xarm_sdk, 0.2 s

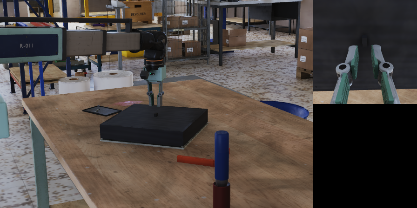R 725 324 118, 0 1 -100, -72 69 0, 20. Base. Camera 16 -1396 583, 37 90 -25, 92 -39 -2
arm.set_servo_cartesian([725.4, 324.3, 117.9, 179.8, 0.4, -133.6])
arm.set_gripper_position(173)
base.move(0.0, 0.0, 0.0)

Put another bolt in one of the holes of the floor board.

arm.set_servo_cartesian([725.4, 324.4, 117.8, 179.8, 0.4, -133.6])
base.move(0.0, 6.9, 0.0)
